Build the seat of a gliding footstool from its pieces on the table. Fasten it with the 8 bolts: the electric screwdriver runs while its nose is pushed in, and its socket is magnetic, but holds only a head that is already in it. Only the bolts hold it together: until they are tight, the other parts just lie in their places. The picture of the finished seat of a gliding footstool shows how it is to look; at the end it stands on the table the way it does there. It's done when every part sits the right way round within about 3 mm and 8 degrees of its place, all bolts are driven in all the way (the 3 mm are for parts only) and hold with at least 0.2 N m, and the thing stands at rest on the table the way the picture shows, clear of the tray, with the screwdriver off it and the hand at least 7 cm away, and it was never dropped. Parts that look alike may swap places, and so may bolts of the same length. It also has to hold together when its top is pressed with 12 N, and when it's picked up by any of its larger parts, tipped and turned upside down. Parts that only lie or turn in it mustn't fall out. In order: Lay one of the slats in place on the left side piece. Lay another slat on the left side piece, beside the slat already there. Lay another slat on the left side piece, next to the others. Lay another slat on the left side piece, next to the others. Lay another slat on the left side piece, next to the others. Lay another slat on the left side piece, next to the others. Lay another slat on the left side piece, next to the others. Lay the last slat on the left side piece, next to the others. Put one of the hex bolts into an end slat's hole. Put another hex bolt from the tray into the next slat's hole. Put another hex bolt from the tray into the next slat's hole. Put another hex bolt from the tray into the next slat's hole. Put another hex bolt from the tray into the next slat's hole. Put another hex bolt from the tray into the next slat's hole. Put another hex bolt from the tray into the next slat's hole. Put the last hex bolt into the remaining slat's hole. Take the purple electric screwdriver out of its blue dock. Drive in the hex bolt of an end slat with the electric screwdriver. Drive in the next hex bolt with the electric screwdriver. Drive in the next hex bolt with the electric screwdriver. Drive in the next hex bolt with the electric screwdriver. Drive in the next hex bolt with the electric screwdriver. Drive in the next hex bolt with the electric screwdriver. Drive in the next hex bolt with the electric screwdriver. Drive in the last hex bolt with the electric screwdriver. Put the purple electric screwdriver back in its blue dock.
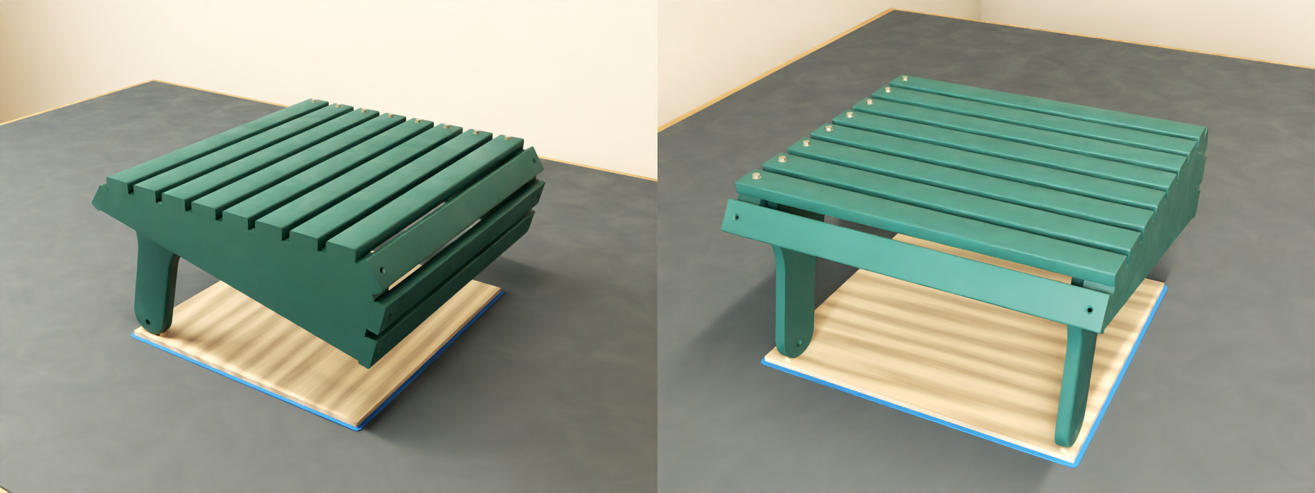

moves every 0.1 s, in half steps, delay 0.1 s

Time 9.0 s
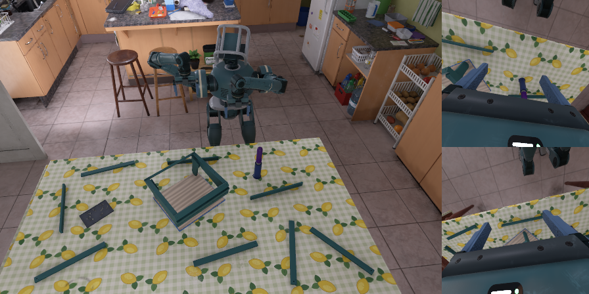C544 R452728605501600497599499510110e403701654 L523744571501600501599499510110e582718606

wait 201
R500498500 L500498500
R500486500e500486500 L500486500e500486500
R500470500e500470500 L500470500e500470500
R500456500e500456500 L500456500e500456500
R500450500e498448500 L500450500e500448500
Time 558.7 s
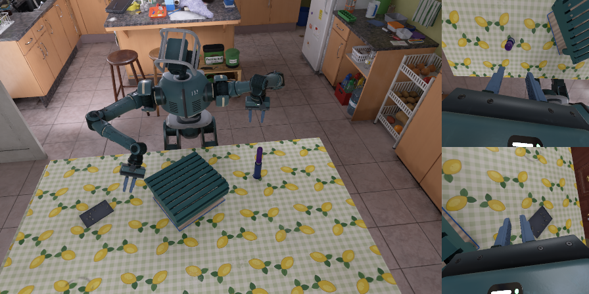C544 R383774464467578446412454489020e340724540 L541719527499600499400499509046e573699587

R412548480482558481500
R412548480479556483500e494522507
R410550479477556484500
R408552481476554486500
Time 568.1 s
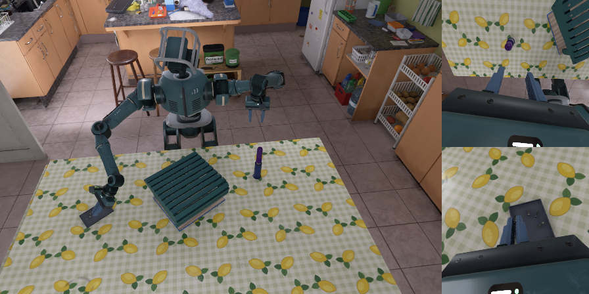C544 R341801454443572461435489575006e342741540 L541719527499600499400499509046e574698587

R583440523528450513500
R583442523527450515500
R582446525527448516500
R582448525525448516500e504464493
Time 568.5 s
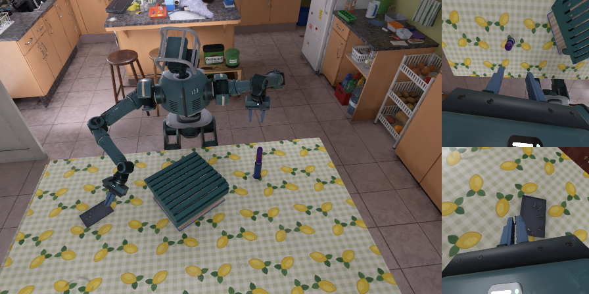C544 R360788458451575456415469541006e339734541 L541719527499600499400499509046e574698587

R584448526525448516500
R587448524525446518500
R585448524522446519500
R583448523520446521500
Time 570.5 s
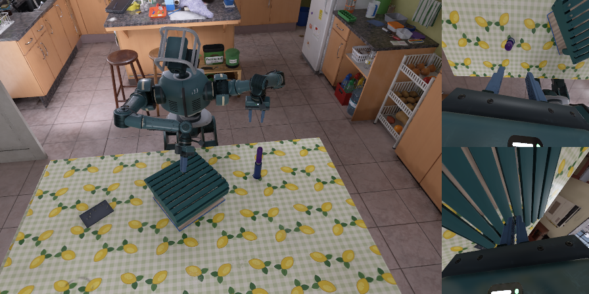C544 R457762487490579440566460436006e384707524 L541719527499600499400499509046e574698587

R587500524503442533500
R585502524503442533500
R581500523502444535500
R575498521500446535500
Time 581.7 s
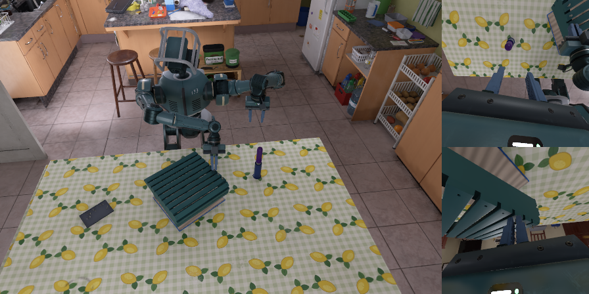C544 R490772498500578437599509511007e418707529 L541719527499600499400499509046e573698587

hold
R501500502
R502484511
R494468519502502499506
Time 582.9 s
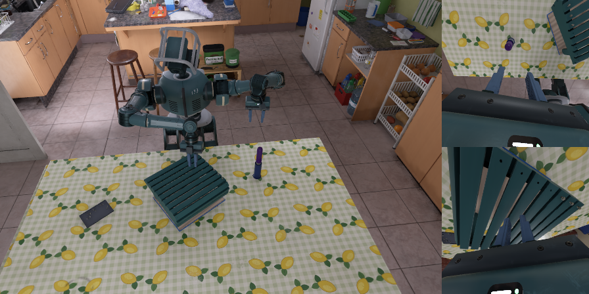C544 R461766500500594466597492479020e386706524 L541719527499600499400499509046e574698587

R400504506531534481500
R399506501529534482500
R398506497527534482500
R396506497527534482500
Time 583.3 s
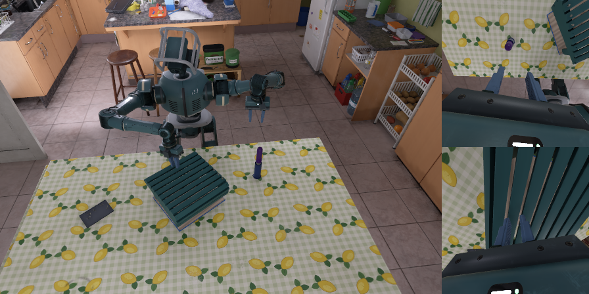C544 R440766500509599487587486452020e362712528 L541719527499600499400499509046e574698587

R397504495525534481500
R397504495522534483500e418518555
R400506496522536483500
R405512494521536482500
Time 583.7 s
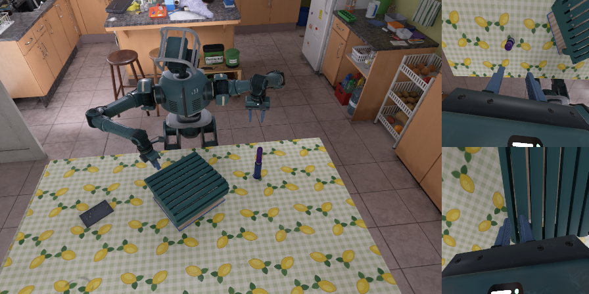C544 R417767499522598501569486429020e341718539 L541719527499600499400499509046e574698587

R406526491518536484500
R407534487516534483500
R407536487516534485500
R409534487513534487500
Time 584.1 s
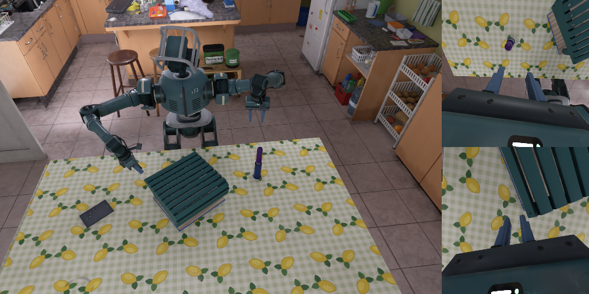C544 R396772496536593507545489411020e329723551 L541719527499600499400499509046e574698587

R411532488511536486500
R411534488509536488500
R408536489509536488500
R405540493507536489500
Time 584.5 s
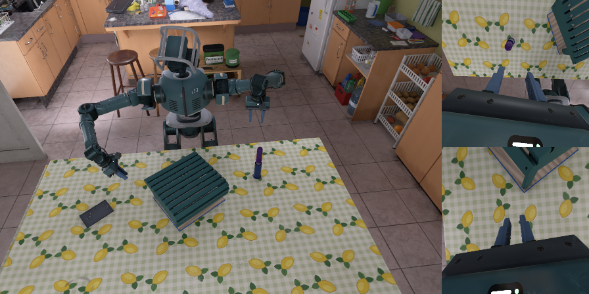C544 R375779493548588504519494402020e322727561 L541719527499600499400499509046e574698587

R404542490506536491500
R405544486504534491500
R405544486504534493500
R403544486501536494500
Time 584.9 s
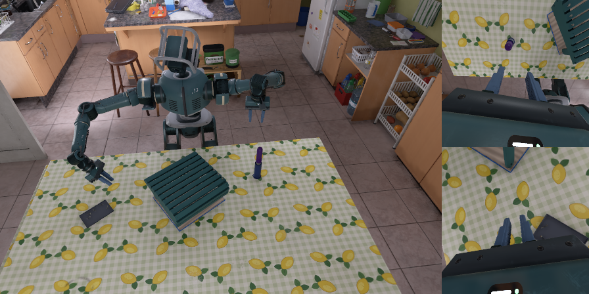C544 R354788490555583494491499400020e320730567 L541719527499600499400499509046e574698587

R400540487499536496500
R400536487499536498500
R405536486499534498500
R413536486496530499500
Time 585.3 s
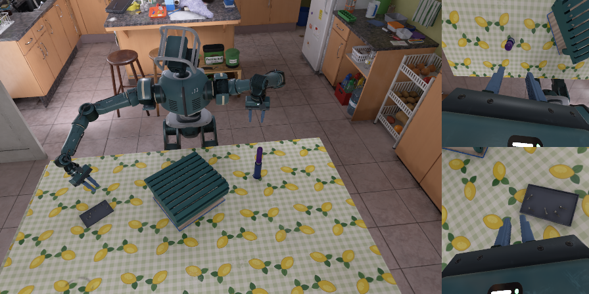C544 R332797487555581479465500406020e319733569 L541719527499600499400499509046e574698587

R433528489496524499500e507510485
R456516494498516500500
R478506497
hold
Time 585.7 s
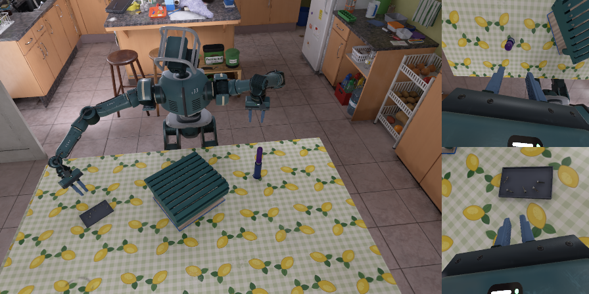C544 R317802485551580468448499414020e321736566 L541719527499600499400499509046e574698587

hold
hold
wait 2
B499499502
B496494512
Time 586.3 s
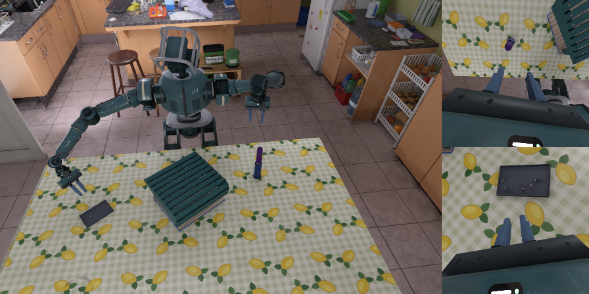C544 R316803485551580468448499415020e321736565 L541719527499600499400499509046e574698587

B492486529
R500500500 B488478545
B485474554
B485474553
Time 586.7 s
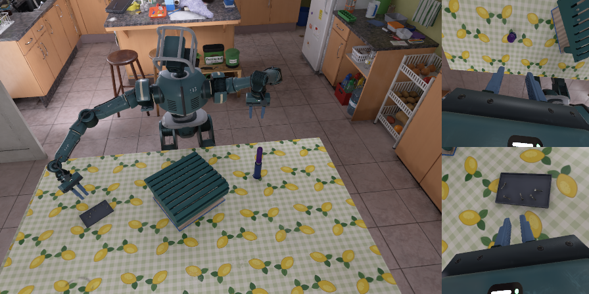C544 R321803478553580472455499411020e320736558 L543719538499600499400499501046e570698600

B488479543
B493487527
hold
hold
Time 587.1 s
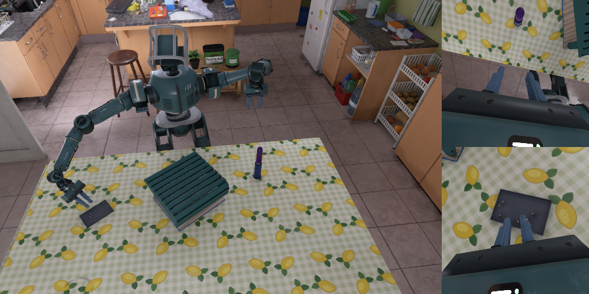C544 R330803467556580479467499406020e319736546 L542719555499600499401499488046e561698621

hold
hold
hold
hold
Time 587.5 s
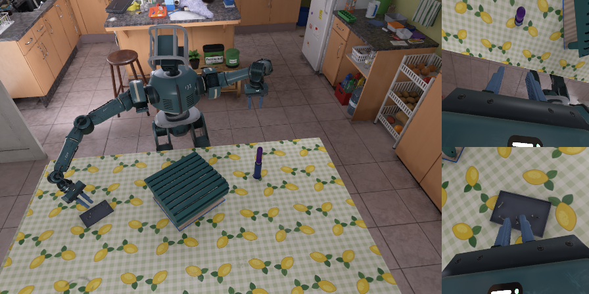C544 R331803467556580479467499406020e319736546 L542719555499600499401499488046e561698620

hold
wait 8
R505510497
R509520496
R509530496
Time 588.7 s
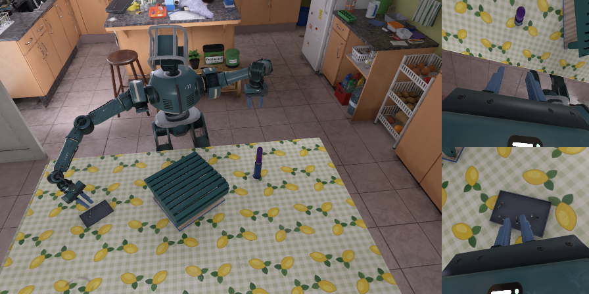C544 R331804466556580479467499406020e319736546 L542719555499600499401499488046e561698620

R503532497
R500522498
R500510500
hold
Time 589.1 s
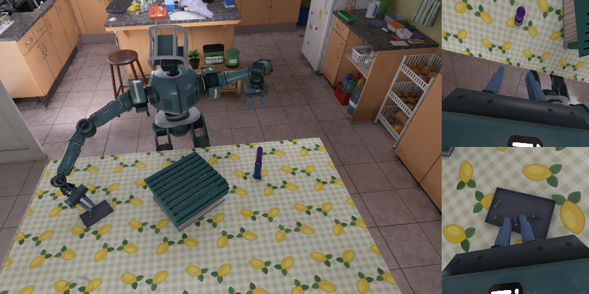C544 R332809466556580480467499406020e322740543 L542719555499600499401499488046e561698620

hold
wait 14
R500500500500500500496
R500504502502504500500
R497508503502508500500
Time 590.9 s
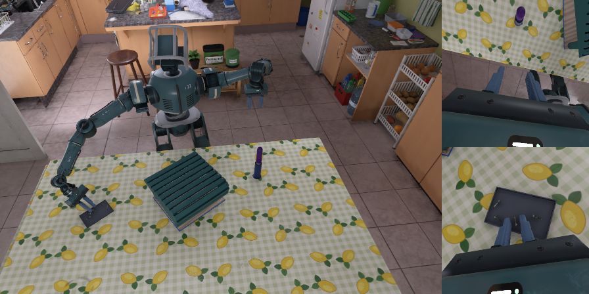C544 R332810466556580479467499406016e322740543 L542719555499600499401499488046e561698620

R497510503500508500500
R500510502
R500512500
R500512500
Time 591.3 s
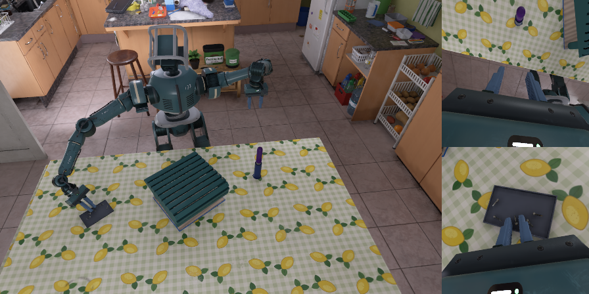C544 R332812466555580477463499407016e321740545 L542719555499600499401499488046e561698620

R502512500
R500500500500500500484
hold
hold
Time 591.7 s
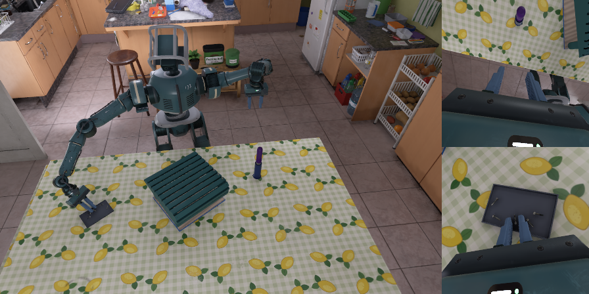C544 R332813466555580477462499407010e321740545 L542719555499600499401499488046e561698620

hold
hold
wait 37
R500488500
R502468500
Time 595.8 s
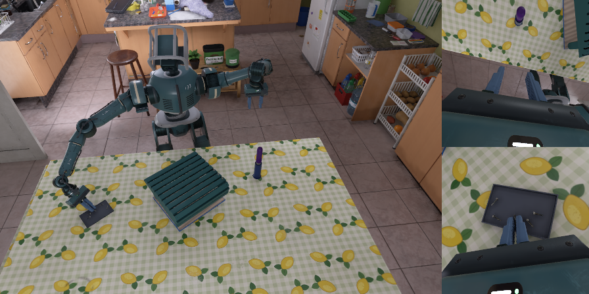C544 R332813466555580477463499407006e321740545 L542719555499600499401499488046e561698620

R517454506502492500500
R542452516506480501500
R564452525510470502500
R579448533512464503500
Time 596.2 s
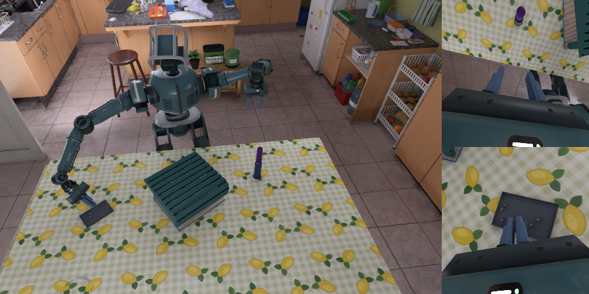C544 R336804468556581482469501405006e318736547 L542719555499600499401499488046e561698620

R587444532511462505500
R590442529509460504500
R591444525509460506500
R588446527506460510500
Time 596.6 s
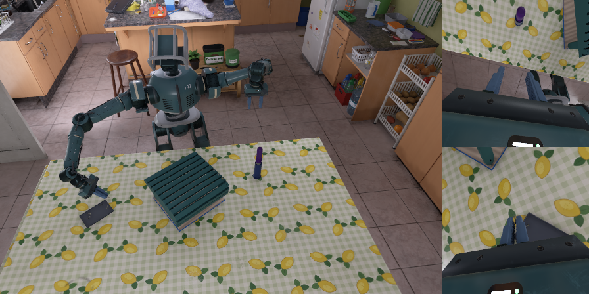C544 R355792474555583505497508400006e319731545 L542719555499600499401499488046e561698620

R584444528504462511500e523476472
R582444529503462513500
R582446527501462515500
R582448525497462514500
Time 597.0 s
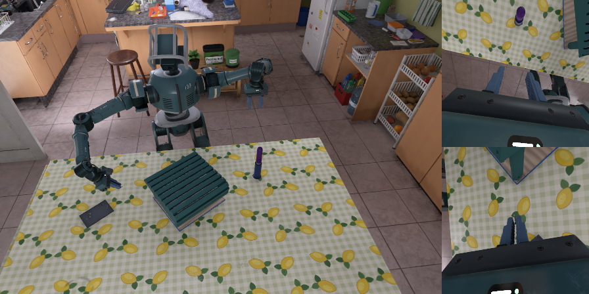C544 R374780481543587522525512404006e324727539 L542719555499600499401499488046e561697621

R585446524494464515500
R584446526494464517500e547466464
R587454524492464519500
R589468523488464518500
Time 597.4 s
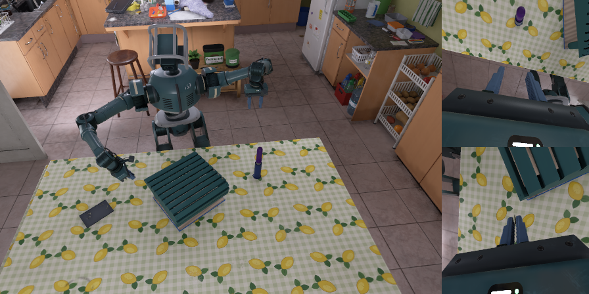C544 R393769487525592529549513414006e333721531 L542719555499600499401499488046e561697621

R590482519485464519500
R592490517481464520500
R594496518477464519500e583470470
R594494518475466519500
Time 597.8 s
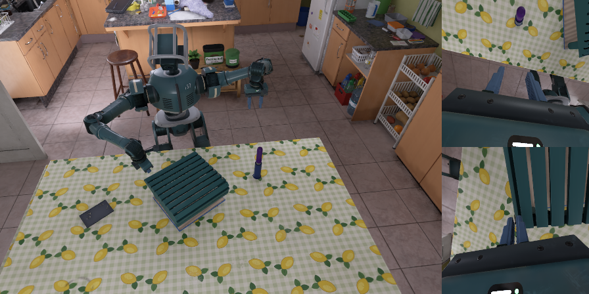C544 R413764492503598522569514429006e349716523 L542719555499600499401499488046e562697621

R592492517473468518500
R593494513469468518500
R593498513465470517500
R597496514464472514500
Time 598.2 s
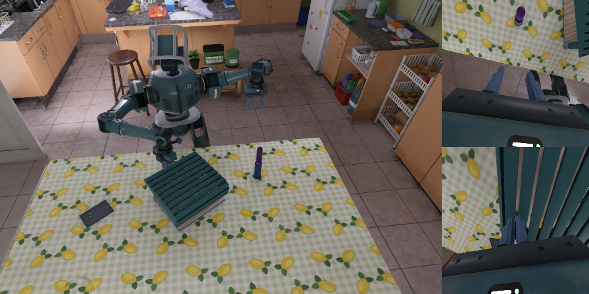C544 R433763496486599500583512446006e368709518 L542719555499600499401499488046e561698620

R600498513462472512500
R602500511461472509500
R604498512457474507500
R606496514456474504500
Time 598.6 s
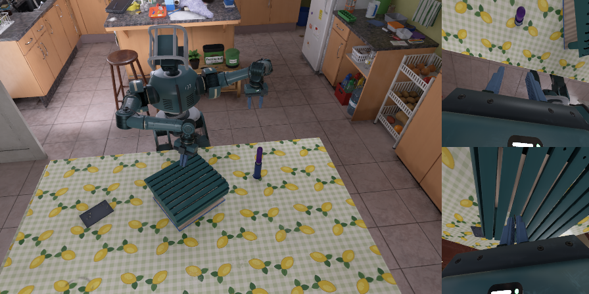C544 R455764499479592468592508462006e391705519 L542719555499600499401499488046e561698620

R607496516457474500500
R605496516457476498500
R585504515466482498500
R559516512478488497500
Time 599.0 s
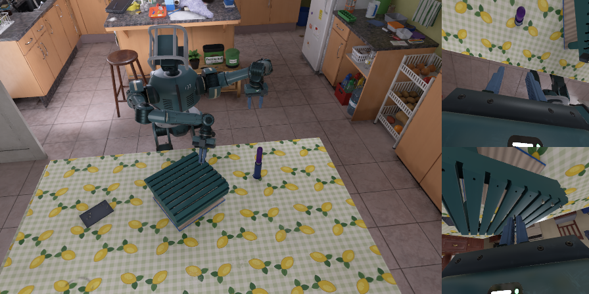C544 R478763503486576437598500479006e412703526 L542719555499600499401499488046e561698620

R530526505490492498500
R510530502
R500524500
R500510500500500500500
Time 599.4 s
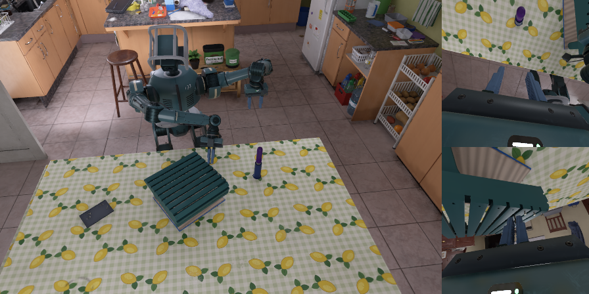C544 R486768504491569428599497485006e419706530 L542719555499600499401499488046e561698620

hold
hold
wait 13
R500502502
R498506501
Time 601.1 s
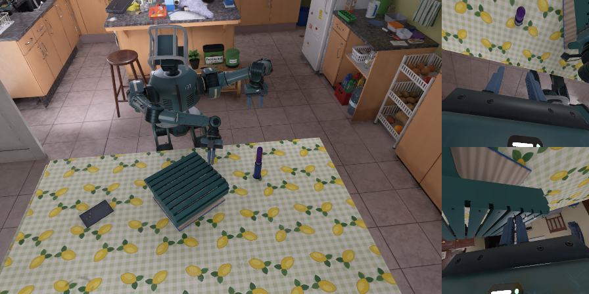C544 R486770504491569428599497485006e420707530 L542719555499600499401499488046e561698620

R498508500
R498508500
R500508500
R500508500
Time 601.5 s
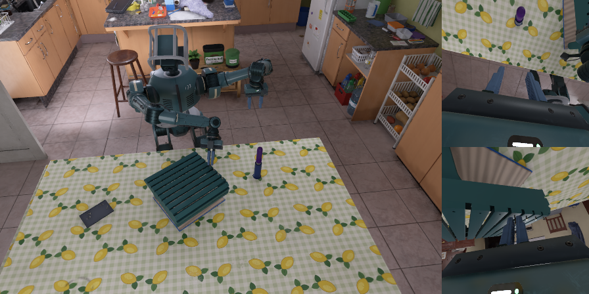C544 R486771504491569428599497485006e420707529 L542719555499600499401499488046e561698620

R500506500
R500504500
hold
hold
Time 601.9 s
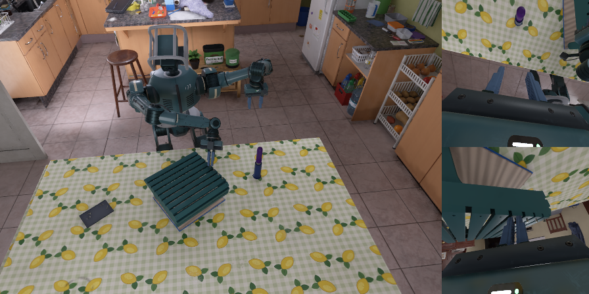C544 R486772504491569428599497485006e420708529 L542719555499600499401499488046e561698620

hold
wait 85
R500500500500500500515
R500500500500500500508
hold
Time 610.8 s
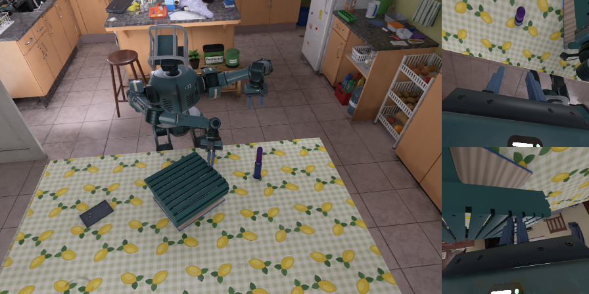C544 R486772504491569428599497485011e420708529 L542719555499600499401499488046e561698620

hold
hold
R500488508
R498474518500502500506
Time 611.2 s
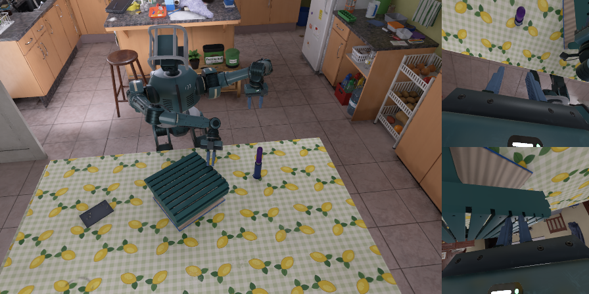C544 R486772504491569428599497485014e420708529 L542719555499600499401499488046e561698620

R480470516500514490500
R458476505501528476500
R436488493504540466500
R421496488503548460500
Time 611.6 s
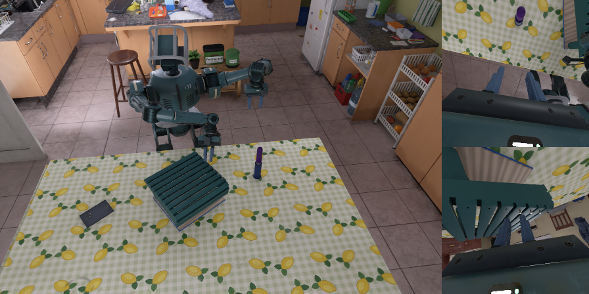C544 R482767507490570430596489475020e416705528 L542719555499600499401499488046e561698620

R414496482502554457500
R413494478502556457500
R412494480501556459500
R411496484501558461500e415502485
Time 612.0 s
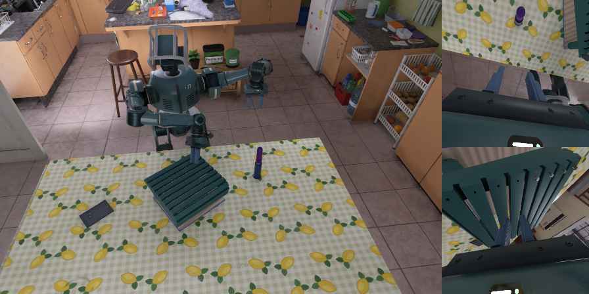C544 R464765503487575435571462441020e397705521 L542719555499600499401499488046e561698620

R413498486498560463500
R415498485498560465500
R414500482497558467500
R412500482495560468500
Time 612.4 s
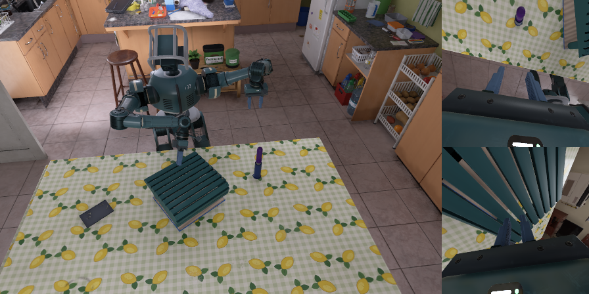C544 R445764499482579442526447419020e379706518 L542719555499600499401499488046e561698621

R412500482493562468500
R412498482491562469500
R410500481490562471500
R410504481490562471500
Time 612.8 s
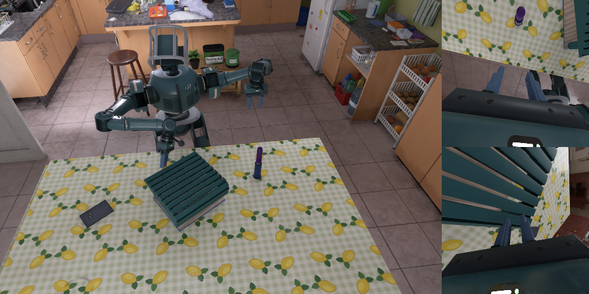C544 R425763494477582447474443422020e360710520 L542719555499600499401499488046e561698621

R412508480488562473500e431514525
R413508478485562474500
R415516476485562476500
R415530478485562478500
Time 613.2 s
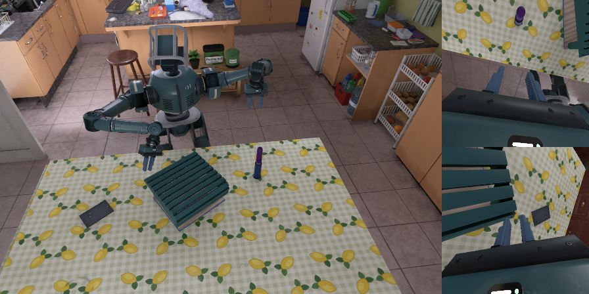C544 R405764489471583452431447450020e344713525 L542719555499600499401499488046e561698620

R412548480482562479500
R412558482480560481500
R412562482477560482500
R412560480477558484500e465524527
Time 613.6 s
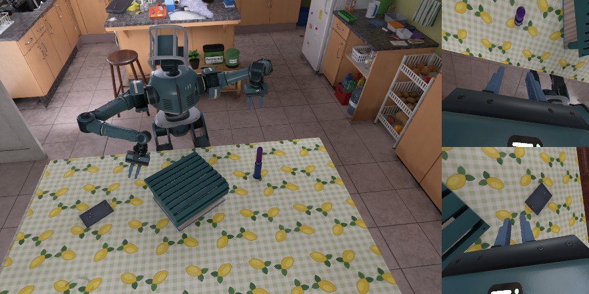C544 R385773484463582457410457495020e333721532 L542719555499600499401499488046e561698620

R412558482475558486500
R411554484472558487500
R411556486472556487500
R411558486470554489500
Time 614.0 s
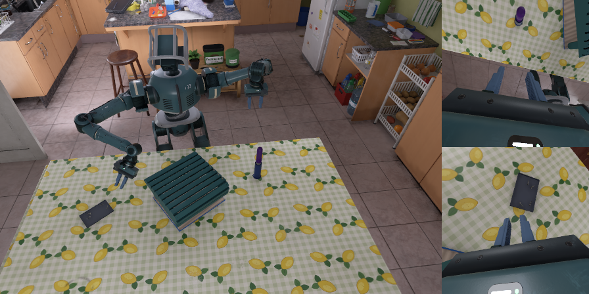C544 R365786480453579460414471542020e326726537 L542719555499600499401499488046e561698621

R411556486467554490500
R415554485467552492500
R431548486473540494500
R453544491481526496500
